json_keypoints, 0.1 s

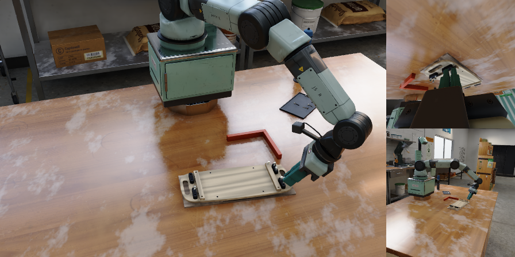R 526 115 814, -32 -40 -86, 78 -62 0, 6. Camera 1178 -361 1541, -77 24 -59, 30 95 0
{"arm": {"points": [563.9, 162.7, 916.7, 515.6, 122.8, 813.6, 536.1, 106.5, 813.6]}}

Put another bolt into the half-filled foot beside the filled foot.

{"arm": {"points": [562.5, 163.1, 913.3, 515.2, 122.4, 810.2, 533.8, 107.6, 810.2]}}
